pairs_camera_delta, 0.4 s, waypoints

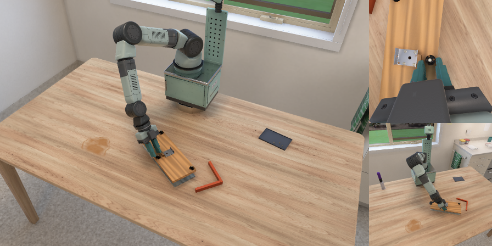R -134 136 1485, 37 88 30, -66 47 -58, 24. Camera 1160, 1 -75 -66

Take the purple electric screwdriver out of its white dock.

position x=-9 y=-52 z=-32 grip=+4
